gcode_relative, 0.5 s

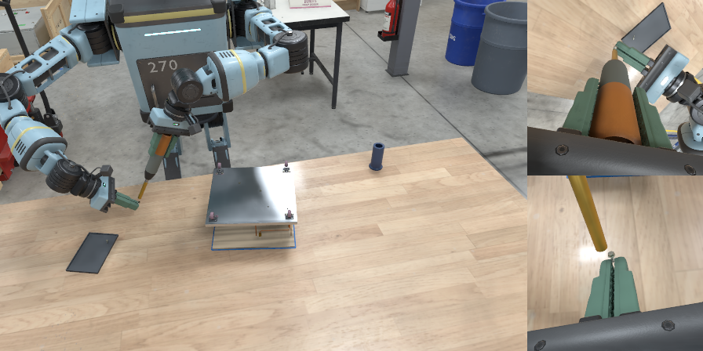R 473 -185 110, -6 71 -70, 100 9 1, 2. L 459 -78 274, 5 -50 -87, 36 -80 48, 34. Base. Camera 1445 56 927, -77 12 -62, 18 98 -4

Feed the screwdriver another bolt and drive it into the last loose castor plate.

T1 G91 G1 X0.1 Y0.0 Z0.7 A0.0 B0.0 C0.0 S0.5
T2 G91 G1 X6.2 Y-1.6 Z-7.9 A0.0 B0.0 C0.0 S0.9
